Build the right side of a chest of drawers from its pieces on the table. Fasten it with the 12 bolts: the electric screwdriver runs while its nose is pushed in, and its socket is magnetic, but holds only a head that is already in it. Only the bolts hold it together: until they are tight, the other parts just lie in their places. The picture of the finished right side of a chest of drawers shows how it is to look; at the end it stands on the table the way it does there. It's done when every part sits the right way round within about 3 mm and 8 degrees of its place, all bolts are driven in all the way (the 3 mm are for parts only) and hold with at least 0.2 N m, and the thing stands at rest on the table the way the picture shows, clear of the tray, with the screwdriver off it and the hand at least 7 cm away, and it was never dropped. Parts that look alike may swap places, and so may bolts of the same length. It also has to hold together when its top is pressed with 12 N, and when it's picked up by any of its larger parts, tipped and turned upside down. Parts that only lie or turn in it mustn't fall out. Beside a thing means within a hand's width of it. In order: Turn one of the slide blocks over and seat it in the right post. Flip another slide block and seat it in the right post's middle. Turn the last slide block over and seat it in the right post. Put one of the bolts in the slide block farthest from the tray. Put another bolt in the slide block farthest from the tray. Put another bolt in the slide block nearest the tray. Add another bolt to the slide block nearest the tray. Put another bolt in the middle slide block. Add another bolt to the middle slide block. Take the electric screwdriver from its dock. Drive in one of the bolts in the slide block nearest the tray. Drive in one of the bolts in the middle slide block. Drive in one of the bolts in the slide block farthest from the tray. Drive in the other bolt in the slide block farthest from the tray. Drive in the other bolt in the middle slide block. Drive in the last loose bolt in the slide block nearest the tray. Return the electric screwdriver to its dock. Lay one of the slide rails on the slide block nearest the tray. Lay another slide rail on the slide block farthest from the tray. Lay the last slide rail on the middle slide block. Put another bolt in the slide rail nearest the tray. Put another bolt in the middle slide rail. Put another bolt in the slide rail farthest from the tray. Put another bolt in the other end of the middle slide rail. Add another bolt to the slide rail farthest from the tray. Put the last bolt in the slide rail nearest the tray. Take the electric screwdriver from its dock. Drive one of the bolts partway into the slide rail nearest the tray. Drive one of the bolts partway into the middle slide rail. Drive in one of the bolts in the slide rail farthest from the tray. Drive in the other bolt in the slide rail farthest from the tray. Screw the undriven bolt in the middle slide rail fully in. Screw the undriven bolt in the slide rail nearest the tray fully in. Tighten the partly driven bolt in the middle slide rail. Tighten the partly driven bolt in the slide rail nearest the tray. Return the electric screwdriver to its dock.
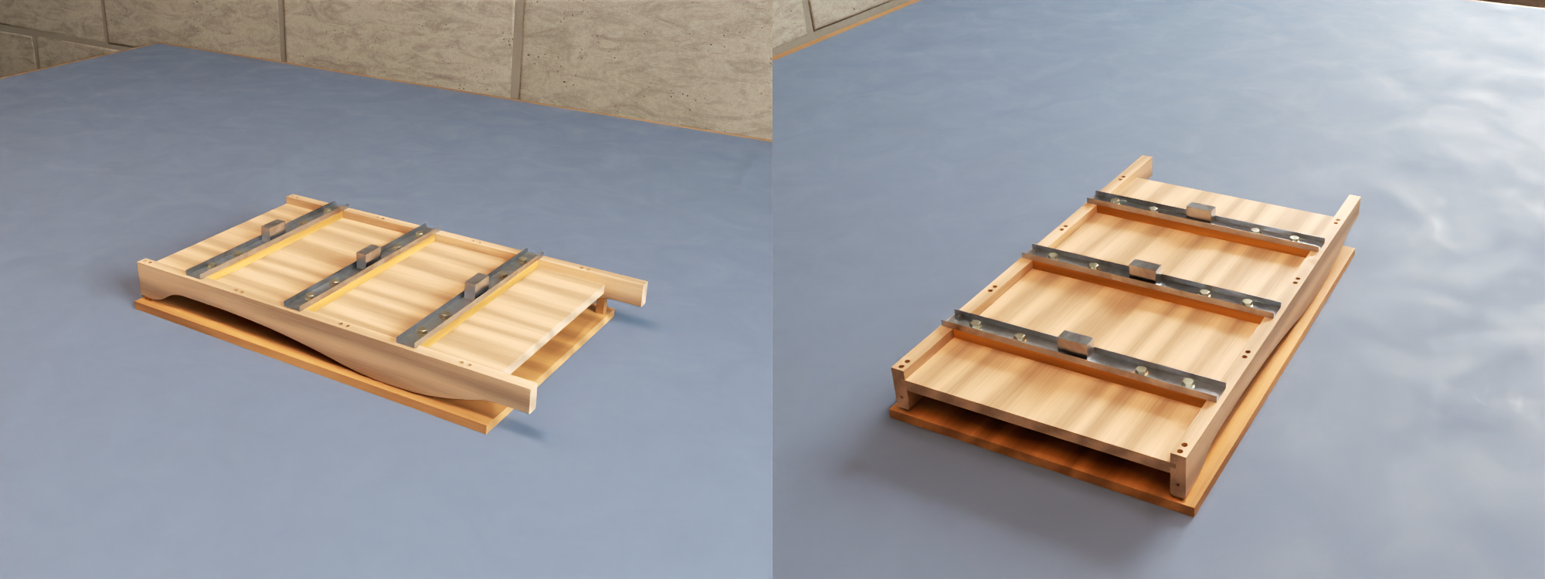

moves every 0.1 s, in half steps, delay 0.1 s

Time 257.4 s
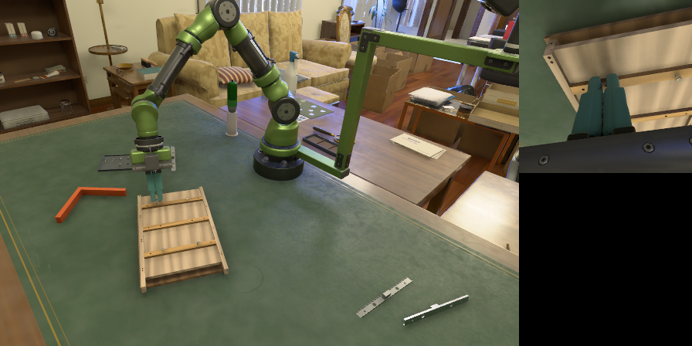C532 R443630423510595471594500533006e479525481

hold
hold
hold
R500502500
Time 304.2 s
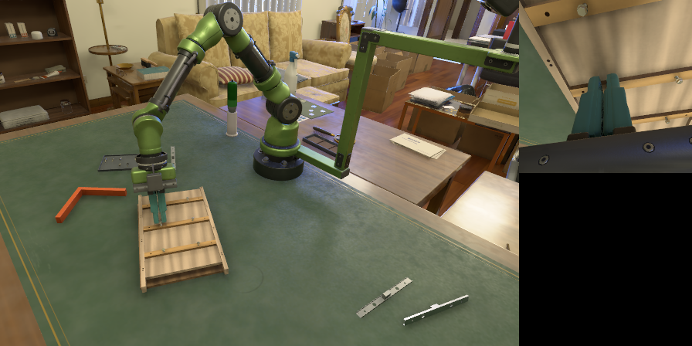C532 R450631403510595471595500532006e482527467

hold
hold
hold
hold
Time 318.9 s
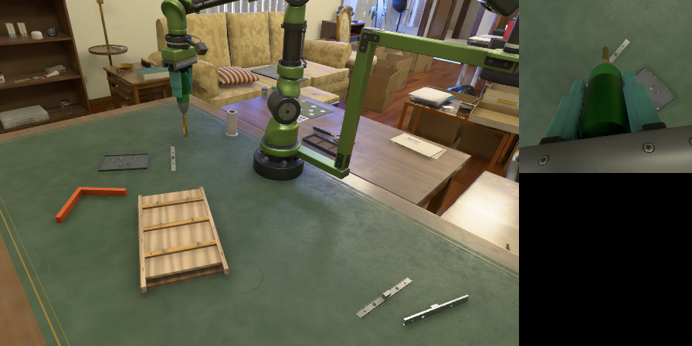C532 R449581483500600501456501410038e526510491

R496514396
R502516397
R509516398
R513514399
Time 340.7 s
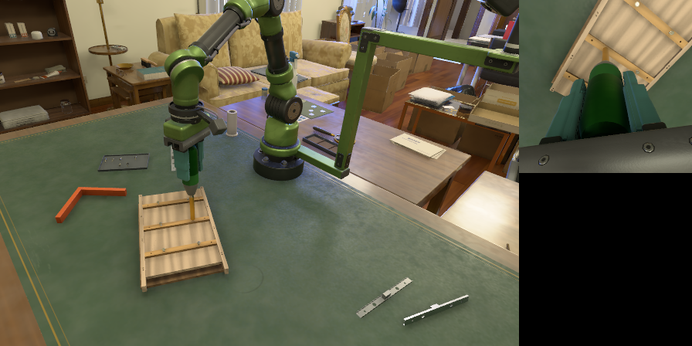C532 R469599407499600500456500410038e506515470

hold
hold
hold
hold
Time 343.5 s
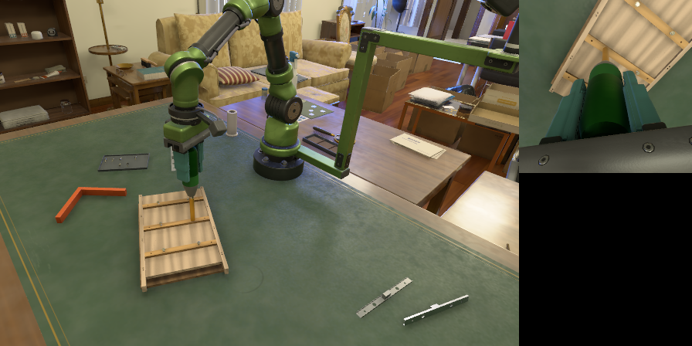C532 R469600407499600500456500410038e506515470

hold
hold
hold
hold
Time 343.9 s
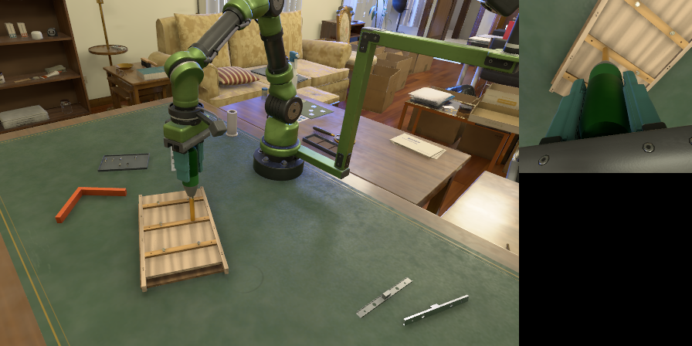C532 R469600407499600500456500410038e506515470

hold
hold
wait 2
R504508498504500500500
R506504490511500502500
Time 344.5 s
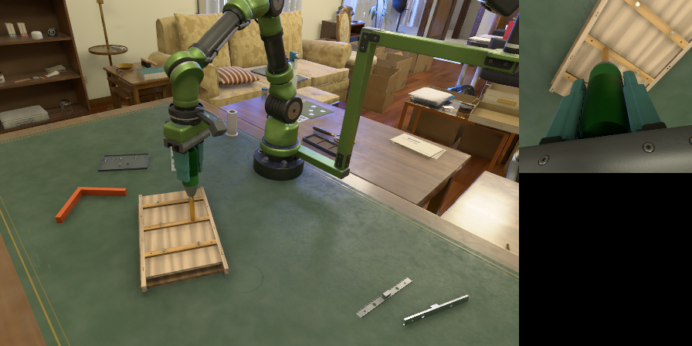C532 R469600407499600500456500410038e506515470

R507504483517500503500
R509506477520500505500
R512508472524500507500
R513508470525502508500
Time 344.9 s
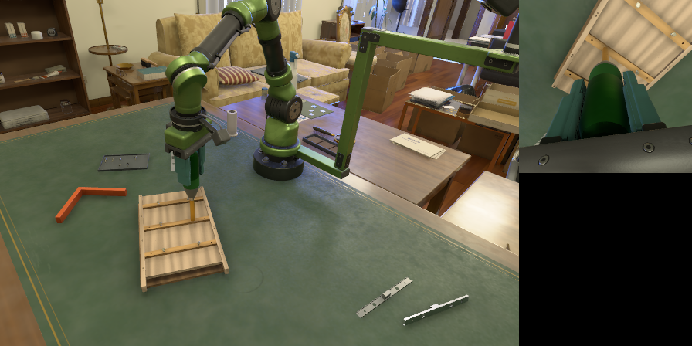C532 R470599403495599512456508411038e504517463

R513510470525502508500
R512510472526500506500
R511510474525500505500
R511510474525500505500
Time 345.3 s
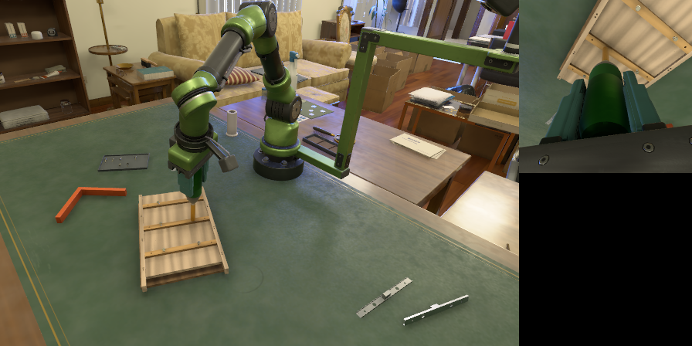C532 R473600397488594532455523414038e503525450

R508504479519500504500
R507496488510502503500
R502484492500502500500
R500472488492500498500
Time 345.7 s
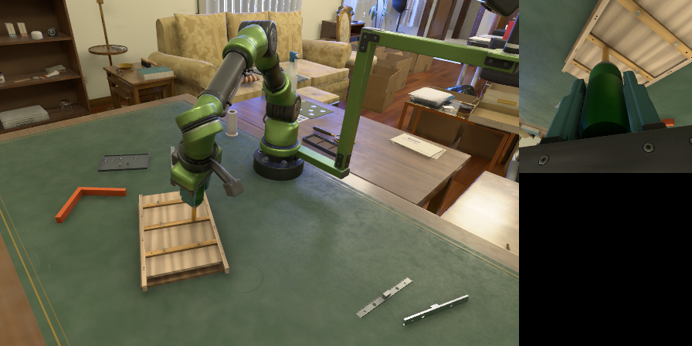C532 R475601392485588544453533418038e504532440

R497466485478502494500e487480530
R496468479465502489500
R494476478455500485500
R496484479454500484500
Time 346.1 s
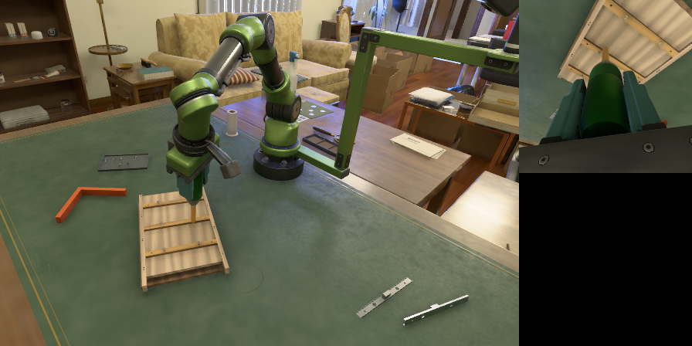C532 R474595389490595530454522414038e501528446

R496490484463500488500
R495496488475498492500
R497498494487498495500
hold
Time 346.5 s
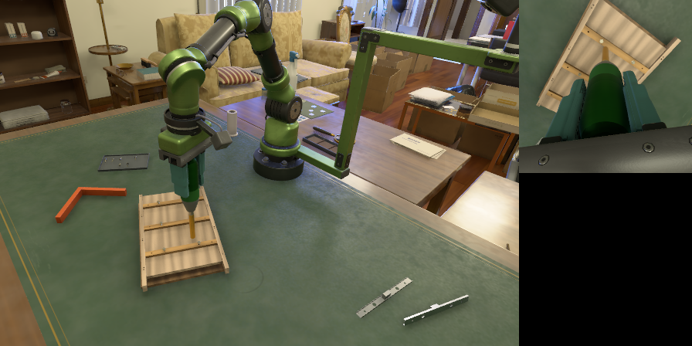C532 R473594385499600502456501410038e500522456

hold
hold
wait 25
R507502500502500501500
R514506499505500503500
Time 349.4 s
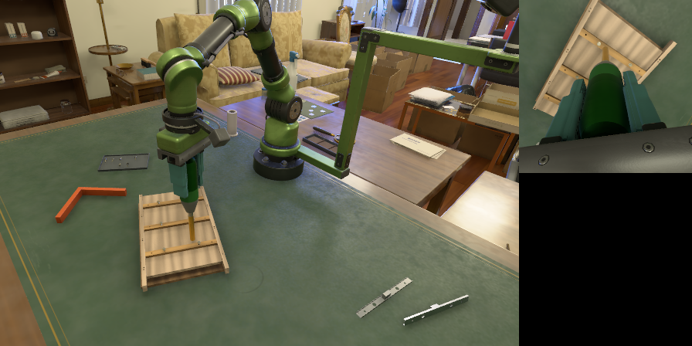C532 R473594385500600501456501410038e500522457

R519508499506500506500
R518510501504500505500
R513510501503500502500
R504510500
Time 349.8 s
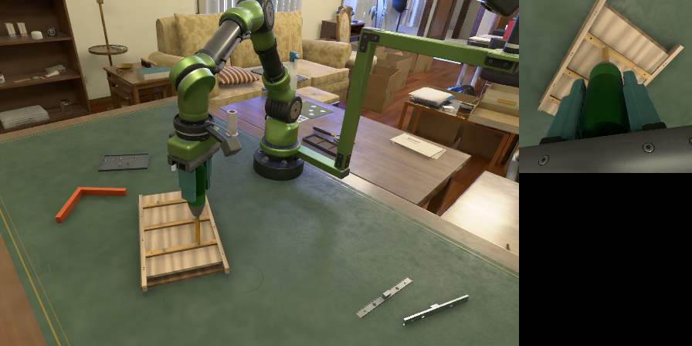C532 R477596385497600504456502410038e501522455

R500508500
R500506500
R502510501
R501510503
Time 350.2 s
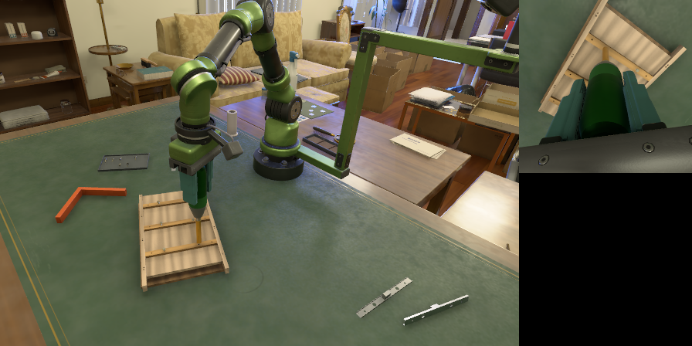C532 R477597385497600505456503410038e501522455

R499510502
R499512502
R499512502
R498510503498500499500
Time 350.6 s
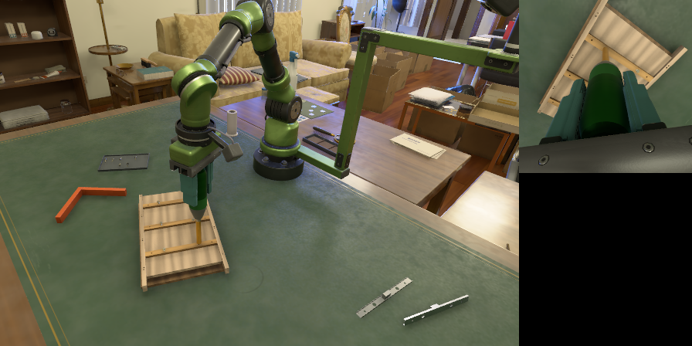C532 R477598385497600505456503410038e501522455

R497510505497500498500
R499510506
R499510506497500498500
R497510505
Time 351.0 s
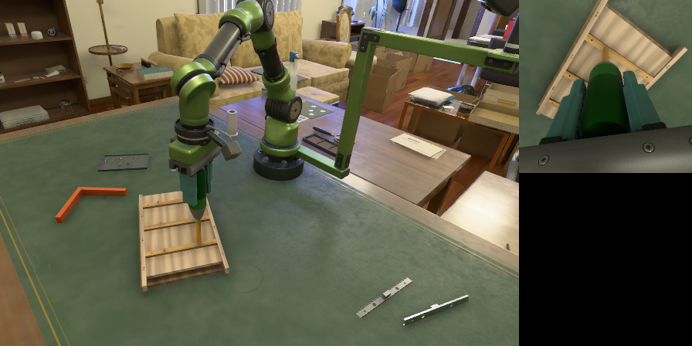C532 R477598386498600503456501410038e501522456

R497510505499500497500
R497510505499500497500
R497510505498500499500
R500510504498500499500
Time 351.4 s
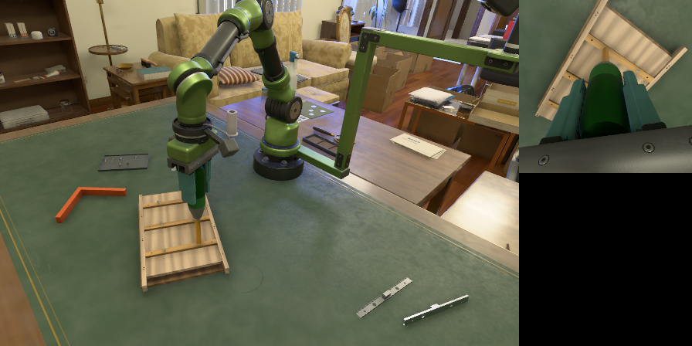C532 R476599387499600501456500410038e501521457

hold
hold
hold
hold
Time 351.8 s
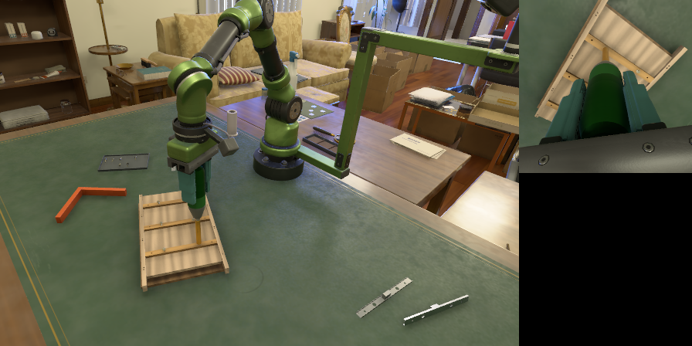C532 R476599387499600500456500410038e501521458

hold
hold
hold
hold
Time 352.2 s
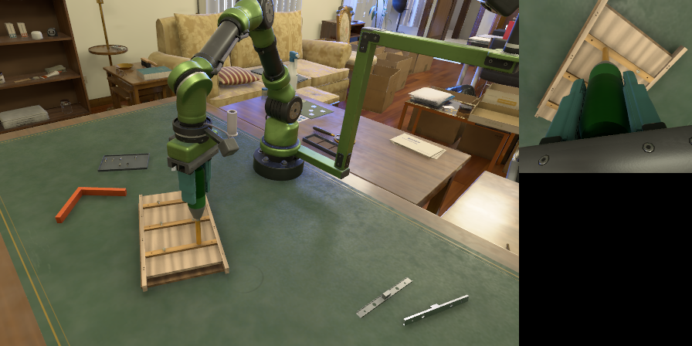C532 R476599387499600500456500410038e501521458

hold
hold
hold
R499510502
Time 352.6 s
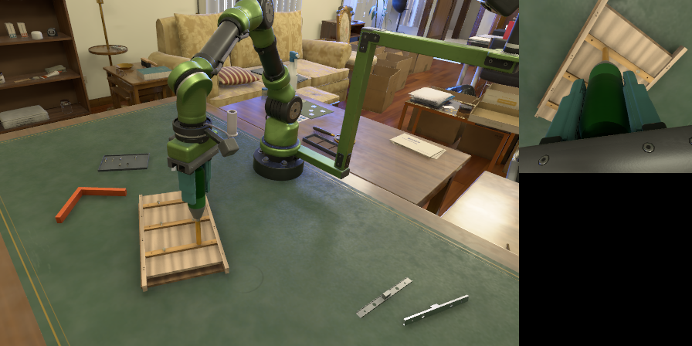C532 R476599387499600500456500410038e501521458

hold
hold
R499510502
hold
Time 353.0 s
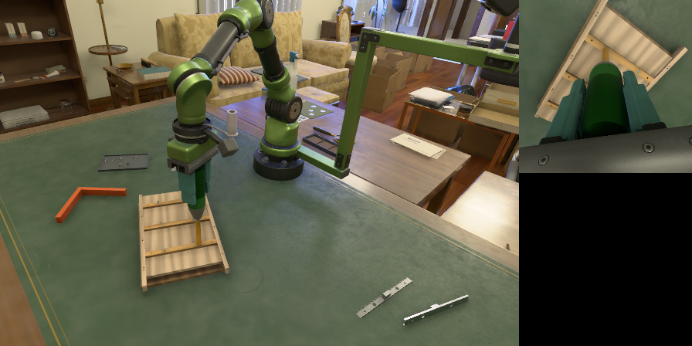C532 R476599387500600500456500410038e501521458

R501510503
R501510503
hold
R499510502
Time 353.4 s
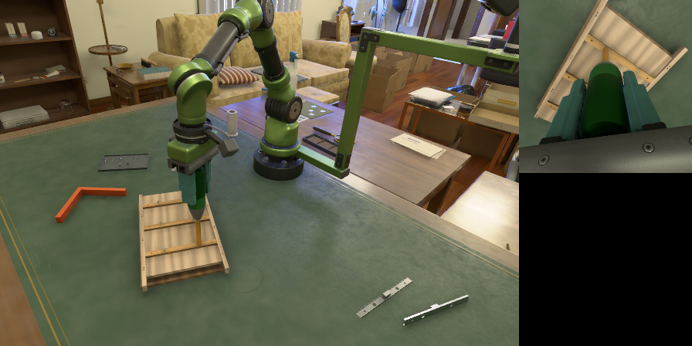C532 R476599387500600500456500410038e501521458

hold
hold
hold
hold
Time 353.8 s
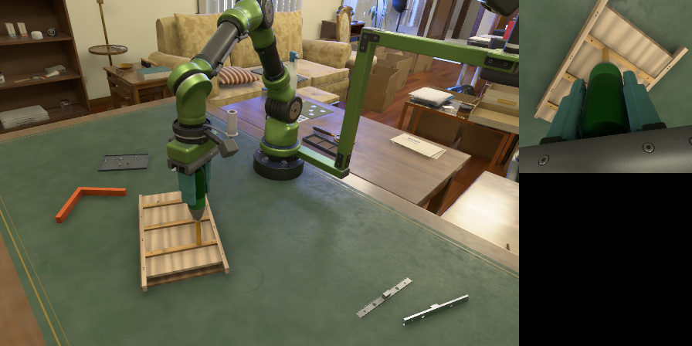C532 R476599387500600500456500410038e501521458

hold
hold
hold
hold
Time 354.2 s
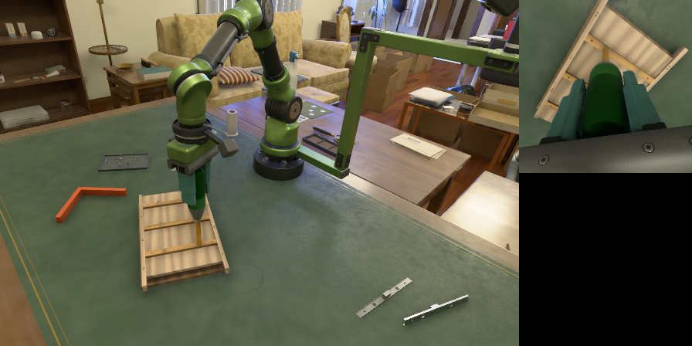C532 R476599387500600500456500410038e501521458

hold
hold
hold
hold
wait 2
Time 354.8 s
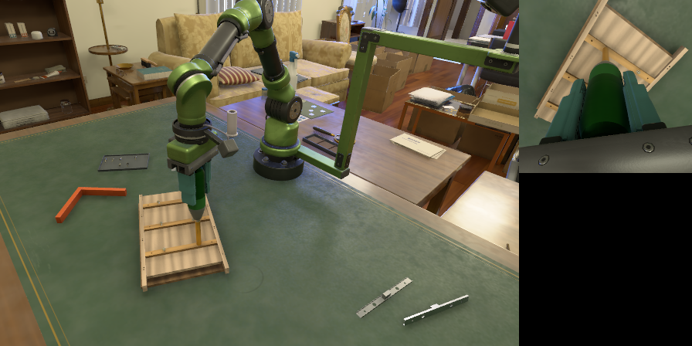C532 R476599387500600500456500410038e501521458

hold
hold
hold
hold
R499508502501500498500
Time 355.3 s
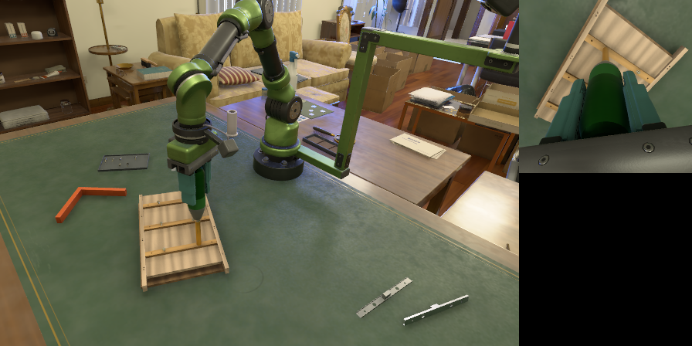C532 R476599387500600500456500410038e501521458

R493506500501500494500
R486504501501500487500
R477504500502500480500
R472506500503500476500
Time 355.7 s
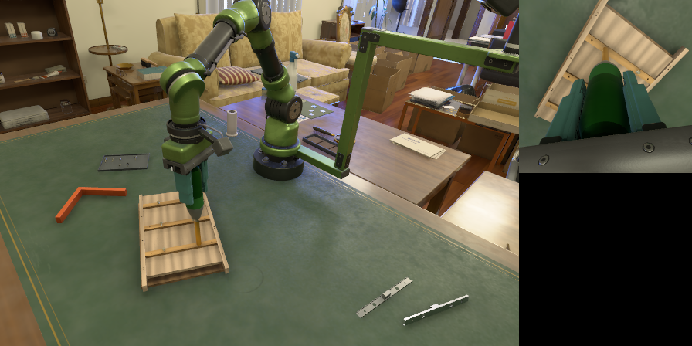C532 R474599387505600500456502410038e498522457

R469508501502500473500
R468510500503500472500
R468512500503500472500
R468512500503500472500
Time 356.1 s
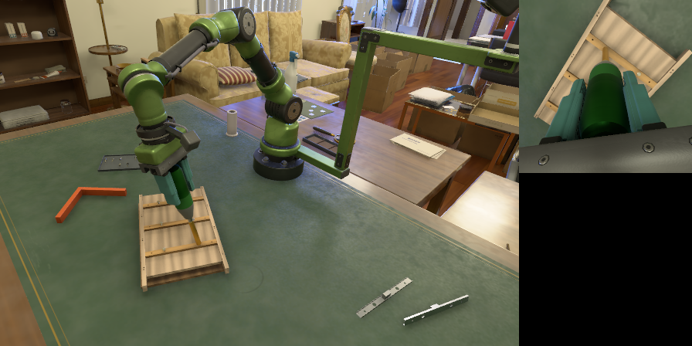C532 R468599386524597502458512410038e489529453

R470514499502500473500
R475512499503500476500
R484504500502500485500
R491494499501500494500
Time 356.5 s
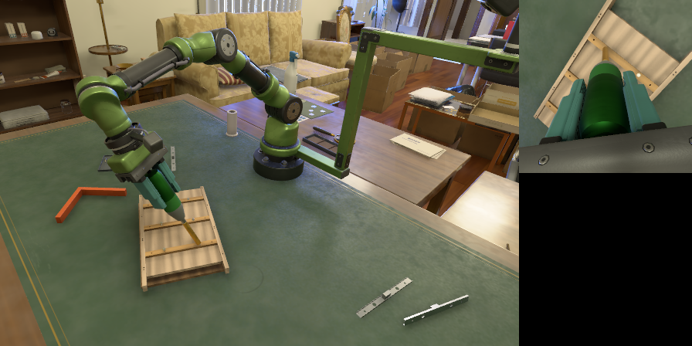C532 R461602386544590503462522410038e479540449

R492478498501500503500
R491468492497500512500
R488466486497498528500
R486470480496498542500
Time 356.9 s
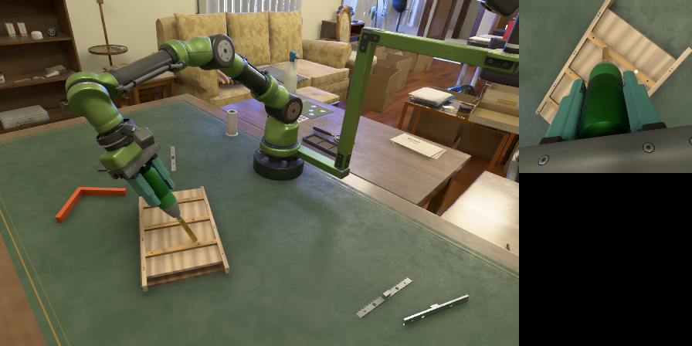C532 R459599386544590503461522410038e479541448

R487478479496500546500
R487486479497502545500
R491494483499502534500
R493496489499502522500
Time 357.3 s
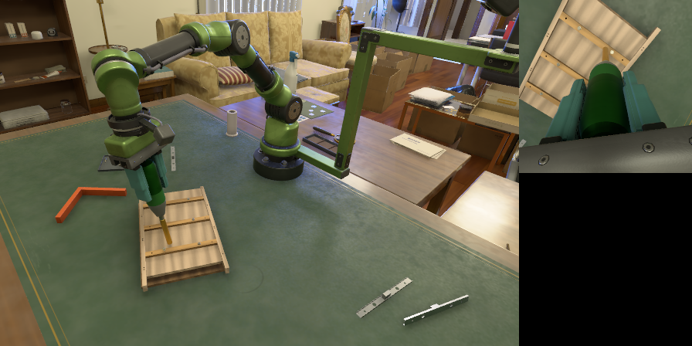C532 R456594381510599501457505410038e488533448

hold
hold
hold
hold
